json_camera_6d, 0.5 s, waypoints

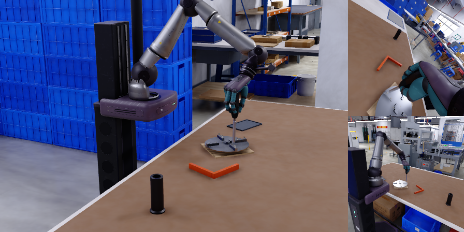R 241 -24 1781, -4 97 22, -79 10 -60, 19, tips 15 31 123, 23 63 124, 6 67 124, -10 43 56, -22 42 50. Base. Camera 682, -1 -96 -29
{"arm": {"position": [0.241, -0.024, 1.781], "rotation": [0.608, 0.202, -0.767, -0.793, 0.105, -0.601], "gripper": 0.019, "thumb": [0.015, 0.031, 0.123], "index": [0.023, 0.063, 0.124], "middle": [0.006, 0.067, 0.124], "ring": [-0.010, 0.043, 0.056], "little": [-0.022, 0.042, 0.050]}, "base": [0.000, 0.000, 0.000]}

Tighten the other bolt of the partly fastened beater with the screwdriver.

{"arm": {"position": [0.245, -0.017, 1.783], "rotation": [0.608, 0.203, -0.767, -0.793, 0.104, -0.601], "gripper": 0.004, "thumb": [0.016, 0.057, 0.113], "index": [0.022, 0.053, 0.121], "middle": [0.006, 0.051, 0.117], "ring": [-0.010, 0.042, 0.056], "little": [-0.021, 0.042, 0.050]}, "base": [0.000, 0.000, 0.000]}
